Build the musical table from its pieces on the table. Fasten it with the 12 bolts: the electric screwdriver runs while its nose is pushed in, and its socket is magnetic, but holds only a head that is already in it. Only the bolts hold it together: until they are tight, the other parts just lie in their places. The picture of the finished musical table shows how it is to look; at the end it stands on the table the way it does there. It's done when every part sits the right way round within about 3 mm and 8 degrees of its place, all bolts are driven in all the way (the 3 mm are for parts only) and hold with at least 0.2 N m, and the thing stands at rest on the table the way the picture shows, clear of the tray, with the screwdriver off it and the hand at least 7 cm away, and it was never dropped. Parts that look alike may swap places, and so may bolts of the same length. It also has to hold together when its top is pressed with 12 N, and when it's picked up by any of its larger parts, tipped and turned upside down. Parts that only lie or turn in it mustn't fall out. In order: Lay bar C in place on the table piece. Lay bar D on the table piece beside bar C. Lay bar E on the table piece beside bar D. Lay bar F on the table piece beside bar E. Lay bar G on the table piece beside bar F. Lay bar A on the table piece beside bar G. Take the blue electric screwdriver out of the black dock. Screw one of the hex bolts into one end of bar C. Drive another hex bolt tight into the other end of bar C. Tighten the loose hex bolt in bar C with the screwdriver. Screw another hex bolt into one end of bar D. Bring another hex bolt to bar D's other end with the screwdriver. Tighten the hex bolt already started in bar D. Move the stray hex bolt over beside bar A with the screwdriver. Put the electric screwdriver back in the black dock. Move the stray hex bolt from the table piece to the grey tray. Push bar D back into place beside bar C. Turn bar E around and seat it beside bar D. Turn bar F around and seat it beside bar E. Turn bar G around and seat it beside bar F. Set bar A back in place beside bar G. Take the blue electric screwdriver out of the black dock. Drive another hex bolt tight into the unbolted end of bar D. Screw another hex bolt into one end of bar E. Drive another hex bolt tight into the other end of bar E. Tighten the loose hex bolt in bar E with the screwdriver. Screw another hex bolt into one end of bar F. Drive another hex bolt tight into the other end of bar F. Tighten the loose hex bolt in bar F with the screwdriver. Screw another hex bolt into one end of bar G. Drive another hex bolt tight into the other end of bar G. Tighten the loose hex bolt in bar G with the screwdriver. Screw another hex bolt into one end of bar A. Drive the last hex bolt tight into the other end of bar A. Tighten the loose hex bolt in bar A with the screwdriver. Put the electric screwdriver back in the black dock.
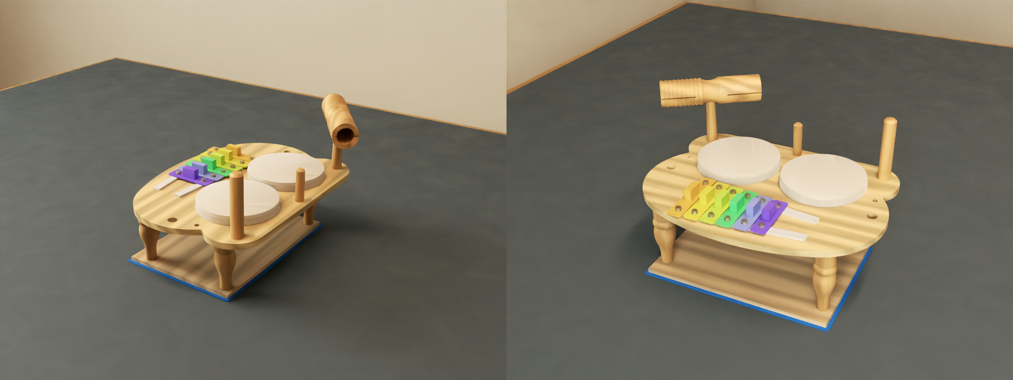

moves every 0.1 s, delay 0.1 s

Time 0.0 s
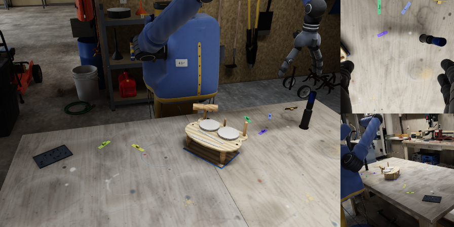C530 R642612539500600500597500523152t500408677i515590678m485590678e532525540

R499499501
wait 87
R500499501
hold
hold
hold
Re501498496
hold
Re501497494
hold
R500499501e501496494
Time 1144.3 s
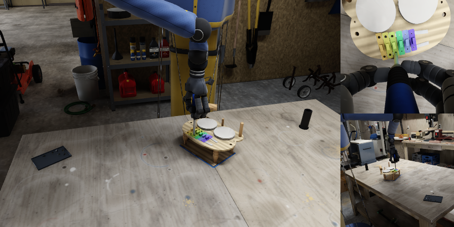C530 R525649505498600494544495410011t500481657i515515659m485514659e430521533

hold
hold
hold
Rm500490496
hold
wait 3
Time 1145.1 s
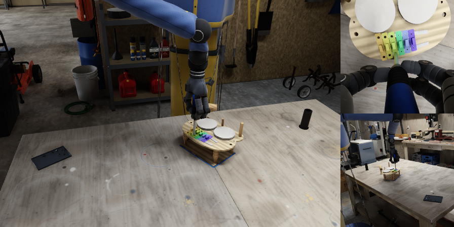C530 R525650505498600494544495410011t500481657i515515659m485514659e430521533

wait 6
R501499501
R501500501
R501502501
R501503501
R501503501
R501503501
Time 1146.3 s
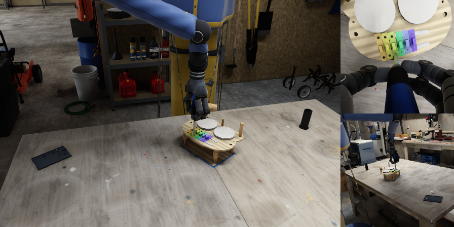C530 R525651505498600494544495410011t500481657i515515659m485514659e430522533

hold
R501502500
R501503500
hold
hold
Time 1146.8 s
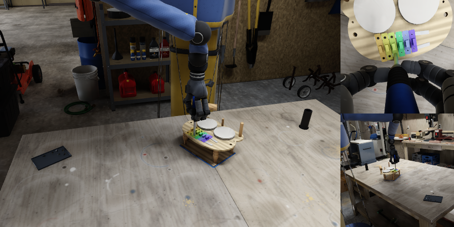C530 R525652505498600494544495410011t500481657i515515659m485514659e431522533

R501502501
hold
hold
R501502500
R501503500
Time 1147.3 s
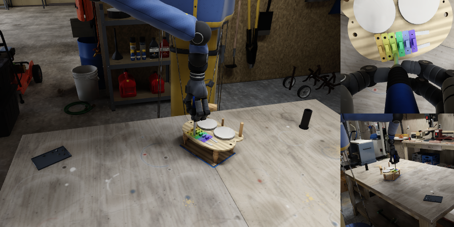C530 R525652505498600494544495410011t500481657i515515659m485514659e431523533

hold
R500502501
hold
hold
hold
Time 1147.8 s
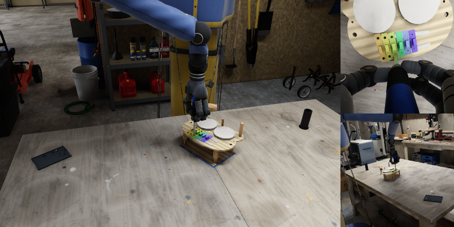C530 R525652505498600494544495410011t500481657i515515659m485514659e431523533

hold
hold
Re485572521
hold
R498505501
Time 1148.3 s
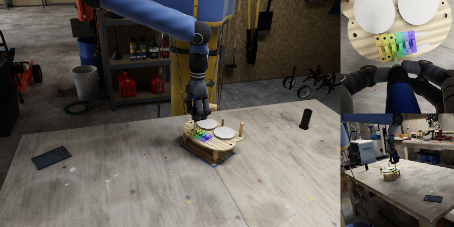C530 R525652505499600494544495410011t500481657i515515659m485514659e429529535

hold
hold
R501503500
R500503500
hold
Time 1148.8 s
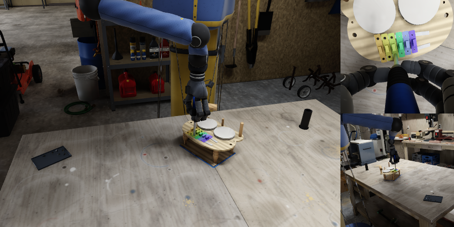C530 R525652505499600494544495410011t500481657i515515659m485514659e426541538

hold
R500503500
hold
hold
R500502501499500501500e499519506
hold
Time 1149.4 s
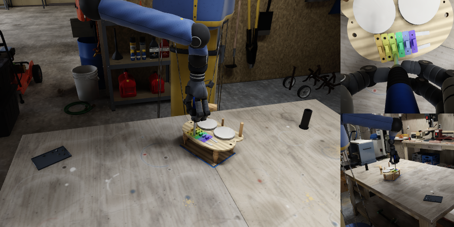C530 R525652505499600494544495410011t500481657i515515659m485514659e427541538

R500502502e500504501
R501499503e501491497
R501498505e501488496
R501499506e501488496
R501499504e501488496
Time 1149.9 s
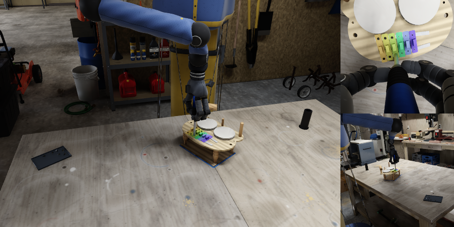C530 R525652506498600493544494410011t500481657i515515659m485514659e426541538

R501498502e502487496
R500497501e502487496
R500496501m500491496e502486496
R501494502e502486496
R501493502e503485496
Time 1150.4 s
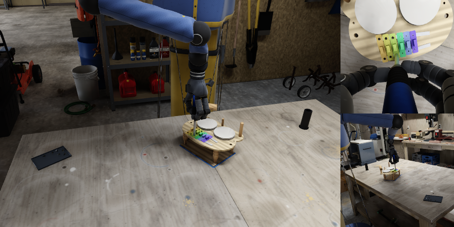C530 R525651506498600493544494410011t500481657i515515659m485514659e427534536

hold
hold
hold
hold
hold
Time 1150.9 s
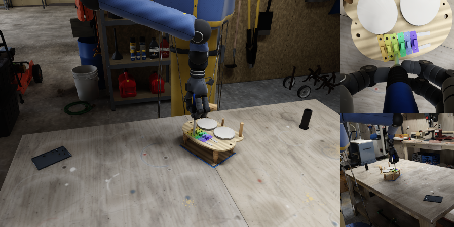C530 R525650506498600493544495410011t500481657i515515659m485514659e428530535

hold
hold
Rt500516489
hold
hold
hold
hold
hold
hold
hold
hold
hold
hold
hold
hold
hold
hold
hold
hold
hold
Rm500491497
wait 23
R501494501e500492498
R499485501e500476495
R492480501500501500500e494469497
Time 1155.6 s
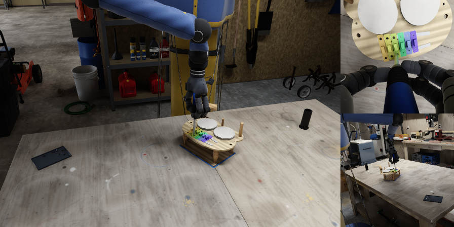C530 R525649507498600493544495410011t500481657i515515659m485514660e428529535

R478483501500503500500
R464490500500505500500
R456498498501506499500e461497514
R453502498501507499500
R451503499500508500500
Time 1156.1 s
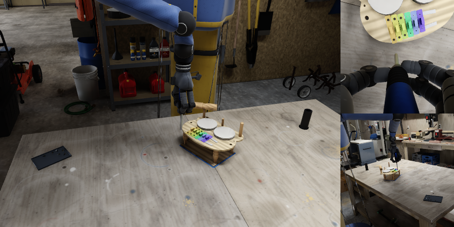C530 R508644506498600494537495407011t500481657i515515659m485514660e416519538

R451502499500509500500e461500520
R452504498500510500500
R452504497500510500500
R453503498500510500500e467500522
R453503498500511500500
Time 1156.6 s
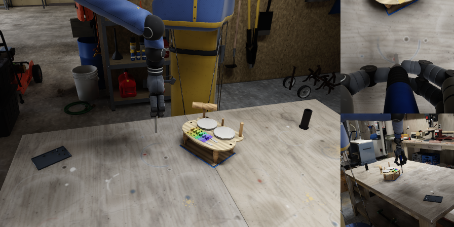C530 R477647505498600494518495402011t500481657i515515659m485514660e390519552

R452504497500511500500
R451506498500511500500e471503523
R453504498500512500500
R453504498500512500500
R451504498500512500500e475501524
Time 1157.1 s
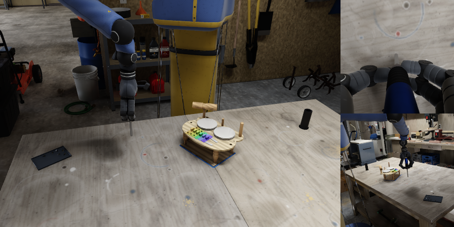C530 R453650503497600495497495400011t500481657i515515659m485514660e377520562

R451504498500512501500
R452504499500512501500e477509526
R452505499500513500500
R452505498500513500500
R452504497500512500500e484502520
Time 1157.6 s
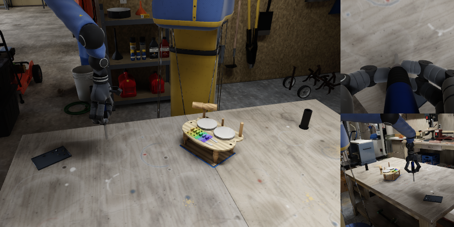C530 R425654502496600497474496404011t500481657i515515659m485514660e364523576

R453504498499511500500
R454504499499511501500
R453505499500511501500e489502516
R453504499500511500500
R453503499500510500500
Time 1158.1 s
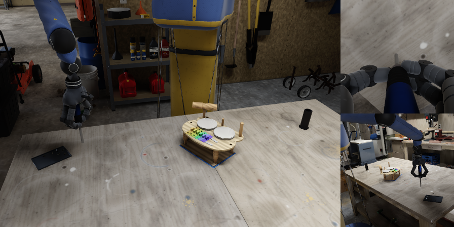C530 R398658501496600498454496411011t500481657i515515659m485514660e356523587

R453503501500510500500e491501514
R454502501499509501500
R453502501499509501500
R453502499500508500500e496503507
R455503498500507500500
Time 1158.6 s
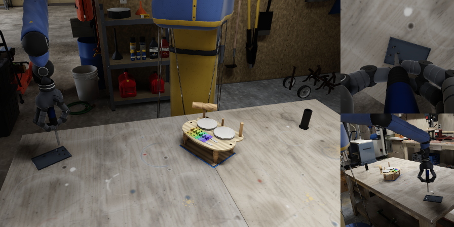C530 R372661501496600499439497421011t500481657i515515659m485514660e350524595

R461504499499505501500
R470506499499503501500
R484509499500502501500e506507493
R494509500
hold
